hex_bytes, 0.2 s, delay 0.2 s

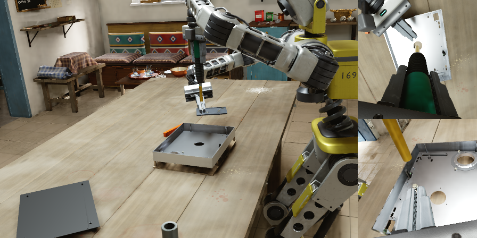R 54 496 1445, 9 47 -88, -99 9 -5, 2. L 51 293 1415, 0 100 0, 65 0 -76, 31. Base. Camera 647, -3 34 94, 100 7 0

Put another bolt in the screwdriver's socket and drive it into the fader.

800800800800800800FF28137F6864800800800FFF800800800
